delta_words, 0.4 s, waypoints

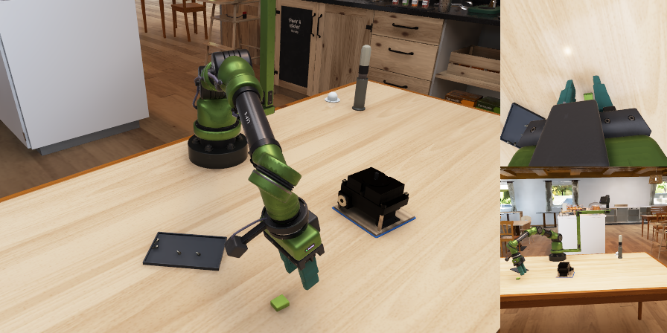R 87 500 544, 24 95 18, 55 2 -84, 36. Camera 553, 0 48 88, 100 0 0

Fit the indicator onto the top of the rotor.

R left 44 down 22 near 26 tipnear 1 cw 3 tipright 1
